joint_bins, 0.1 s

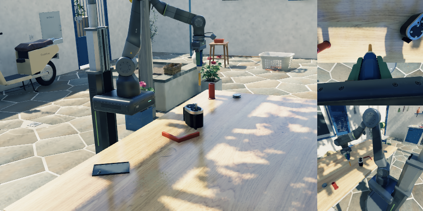R joints -27 22 90 0 68 22, 473 140 1051, 1 0 -100, 10 -99 1, 30. Torso joints 455. Base. Camera 1391 -1759 1441, -51 81 -29, 85 52 -5

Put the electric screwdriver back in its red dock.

119 130 124 129 130 131 47 128 128 128 128
